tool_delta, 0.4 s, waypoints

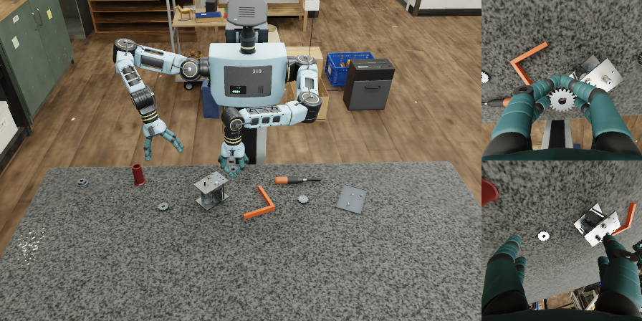R -299 941 1200, 28 93 -23, 96 -27 5, 112, tips 19 -66 131, 19 66 131, -19 66 131, -19 -66 131. L -33 965 1112, -1 100 -5, -100 -1 6, 0, tips 18 4 129, 19 -6 130, -19 -24 131, -19 27 131. Base. Camera 1146, 0 63 77, 100 0 0

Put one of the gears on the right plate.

R500495500500500500500t500500500i500500500m500500500r500500500 L500505500500500500501t500480487i500532476m500536482r500463483 B500420501
